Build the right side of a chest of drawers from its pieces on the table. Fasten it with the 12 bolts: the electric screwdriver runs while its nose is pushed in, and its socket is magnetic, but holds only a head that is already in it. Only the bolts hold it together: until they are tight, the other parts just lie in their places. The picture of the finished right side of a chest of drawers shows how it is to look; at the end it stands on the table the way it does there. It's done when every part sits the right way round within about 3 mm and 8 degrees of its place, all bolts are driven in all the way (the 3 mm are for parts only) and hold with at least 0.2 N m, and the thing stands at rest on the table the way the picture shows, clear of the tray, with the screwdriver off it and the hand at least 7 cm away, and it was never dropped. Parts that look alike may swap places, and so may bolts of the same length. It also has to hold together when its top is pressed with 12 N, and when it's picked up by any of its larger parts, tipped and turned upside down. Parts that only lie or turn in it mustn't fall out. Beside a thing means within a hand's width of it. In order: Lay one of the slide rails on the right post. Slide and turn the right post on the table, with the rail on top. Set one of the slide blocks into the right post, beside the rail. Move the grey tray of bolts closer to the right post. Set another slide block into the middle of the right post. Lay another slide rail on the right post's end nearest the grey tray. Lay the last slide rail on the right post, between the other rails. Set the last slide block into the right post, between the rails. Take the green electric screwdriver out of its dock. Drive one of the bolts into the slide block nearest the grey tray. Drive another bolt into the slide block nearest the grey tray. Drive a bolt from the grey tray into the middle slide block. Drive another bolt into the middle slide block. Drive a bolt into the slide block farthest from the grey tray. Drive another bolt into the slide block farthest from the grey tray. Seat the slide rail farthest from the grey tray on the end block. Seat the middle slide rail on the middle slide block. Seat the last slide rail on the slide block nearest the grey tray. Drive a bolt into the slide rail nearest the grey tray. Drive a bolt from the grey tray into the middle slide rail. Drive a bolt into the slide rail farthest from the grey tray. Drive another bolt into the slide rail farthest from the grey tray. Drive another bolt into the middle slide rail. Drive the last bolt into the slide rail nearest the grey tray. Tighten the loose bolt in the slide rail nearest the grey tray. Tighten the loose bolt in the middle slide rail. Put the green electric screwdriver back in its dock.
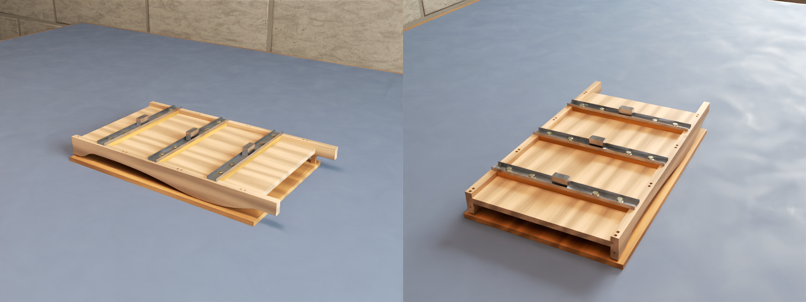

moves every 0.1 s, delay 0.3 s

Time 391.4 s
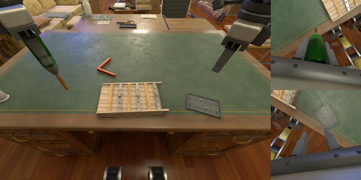C551 R565557319500600500567500574065e618504270 L437550317501600500571499430037e385518272 E500550

R512547511500482500500e502516506
R510544509500484499500
R507536507501487499500
R505525505501491500500
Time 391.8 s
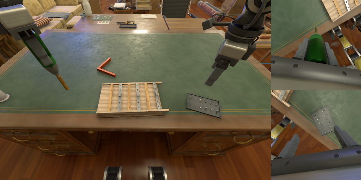C551 R568571323500600500553500585090e618510272 L437550317501600500571499430037e385518272 E500550

R504515504500495500500
R502507502
hold
hold
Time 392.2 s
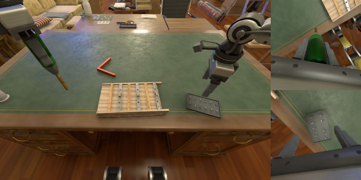C551 R571587326501600500535500594090e618515274 L437550317501600500571499430037e385518272 E500550

hold
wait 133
R500500500500499500460
R500501500500497500460
R500503501500494500460
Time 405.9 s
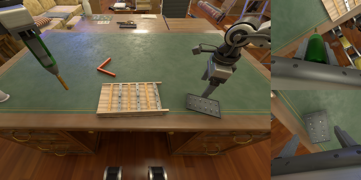C551 R572589327501600500534500594090e618516275 L437550317501600500571499430037e385518272 E500550

R501504502500490501460
R503504503501487501460
R503505503501484500500
R502505503500482500500
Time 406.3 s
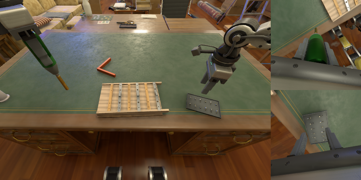C551 R572590327501600500527500596033e618516275 L437550317501600500571499430037e385518272 E500550

R502506503500482500500e498500502
R502506503500482500500
R502505503500481500500
R501505503500481501500
